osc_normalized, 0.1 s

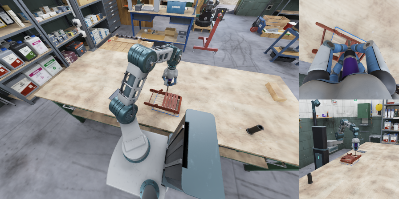R -40 -524 184, -1 -2 -100, -92 39 0, 20, tips 0 -20 155, 20 0 155, 0 19 155, -19 0 154. Base. Head -75 54. Camera -41 92 776, 15 -57 -81, -97 -26 0

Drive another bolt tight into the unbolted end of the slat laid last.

[0.000, -0.001, -0.009, 0.000, 0.000, 0.000, 0.94, 0.000, 0.000, 0.000, 0.000, 0.000, 0.000, 0.000, 0.000, 0.000, 0.000, 0.000, 0.000, 0.000, 0.000, 0.000, 0.000, 0.000]
